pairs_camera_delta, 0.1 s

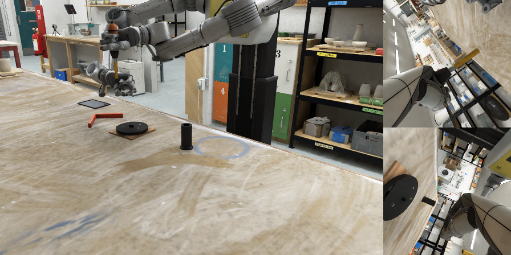R -257 -127 1192, 19 53 -82, 98 -12 15, 0, tips 19 47 121, 19 57 124, 7 47 71, -11 45 63. L -288 -264 1018, -35 38 -85, 93 8 -35, 0, tips 22 -64 115, 22 -41 73, 6 -40 72, -10 -37 66. Base. Camera 457, 1 -94 -35

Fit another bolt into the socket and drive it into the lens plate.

R: position x=+0 y=+0 z=+0 thumb thumb_x=+0 thumb_y=+3 thumb_z=-1 index index_x=+1 index_y=-5 index_z=-3 middle middle_x=+0 middle_y=+0 middle_z=+0 ring ring_x=+0 ring_y=+0 ring_z=+0 | L: position x=+3 y=+4 z=+15 rotation rx=+0.3 ry=+0.0 rz=-0.1 thumb thumb_x=+2 thumb_y=-7 thumb_z=-5 index index_x=+0 index_y=-8 index_z=-13 middle middle_x=+0 middle_y=-10 middle_z=-9 ring ring_x=-1 ring_y=-8 ring_z=-6 | base forward=+0 left=+0 turn_left=+0.0
